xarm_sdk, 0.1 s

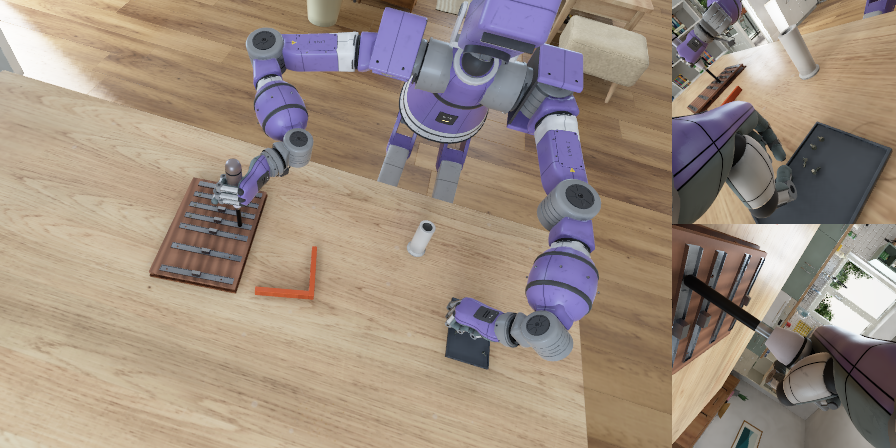R 541 -489 158, 30 -95 -7, 95 31 -6, 0, tips 35 64 102, 20 37 69, 6 36 68, -9 33 63. L 611 126 26, -3 -5 -100, 46 89 -6, 1, tips 18 -35 107, 18 -59 108, 6 -44 74, -10 -41 65. Base. Camera 1077 -156 902, -59 -5 -81, -26 96 13
right.set_servo_cartesian([541.4, -488.9, 157.5, -138.8, 84.7, 149.1])
right.set_gripper_position(0)
right.move_thumb(35.5, 63.9, 102.3)
right.move_index(19.8, 37.0, 68.7)
right.move_middle(5.7, 36.0, 68.3)
right.move_ring(-9.3, 32.6, 62.7)
left.set_servo_cartesian([611.5, 125.8, 25.5, -176.5, -0.2, 152.6])
left.set_gripper_position(10)
left.move_thumb(17.5, -35.3, 106.6)
left.move_index(18.5, -58.9, 108.1)
left.move_middle(6.3, -44.0, 73.7)
left.move_ring(-10.3, -40.7, 65.5)
base.move(0.0, 0.0, 0.0)

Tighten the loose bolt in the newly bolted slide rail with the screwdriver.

right.set_servo_cartesian([541.1, -490.3, 153.5, -139.4, 84.4, 148.5])
right.move_thumb(34.8, 65.5, 101.3)
right.move_index(20.9, 46.0, 55.9)
right.move_middle(4.7, 44.0, 58.3)
right.move_ring(-9.9, 41.6, 54.9)
left.set_servo_cartesian([611.3, 125.8, 25.7, -176.5, -0.2, 152.6])
left.set_gripper_position(6)
left.move_thumb(17.6, -35.4, 106.6)
left.move_index(18.5, -58.8, 108.1)
left.move_middle(6.2, -44.3, 73.2)
left.move_ring(-10.3, -40.7, 65.6)
